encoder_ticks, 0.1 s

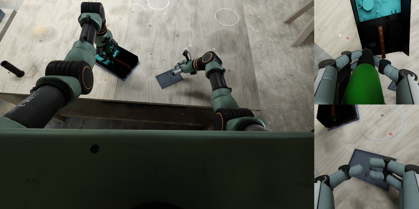R joints 24 0 54 43 -62 30, 607 -91 96, 31 61 -73, 74 -63 -21, 9, tips 0 -14 129, 12 12 131, -12 12 131. L joints 49 1 39 -1 -89 132, 644 258 176, -2 3 -100, 68 -74 -3, 20, tips 0 20 145, 12 -16 146, -12 -18 146. Torso joints 855. Base. Camera 112 1 830, 36 0 -93, 1 -100 0
2322,2044,2660,2539,1337,2387,9,0,-14,129,12,12,131,-12,12,131,2600,2063,2494,2040,1041,3546,20,0,20,145,12,-16,146,-12,-18,146,855,0,0,2048

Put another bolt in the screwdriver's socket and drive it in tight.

2321,2044,2661,2539,1337,2388,9,0,-13,129,12,12,131,-12,12,131,2604,2063,2485,2040,1046,3546,5,0,-10,130,12,6,135,-12,9,133,855,0,0,2048
